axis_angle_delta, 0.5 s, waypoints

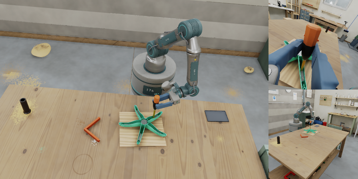R 462 -4 169, 33 -91 -24, -94 -34 0, 31. Base. Camera 1503 -129 1283, -71 -1 -70, -6 100 6

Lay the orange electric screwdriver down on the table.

position: -2.1 2.2 -0.4; rotation: -0.72 -0.69 0.00 13.1; gripper: 2.2
base: 0.0 0.0 0.0
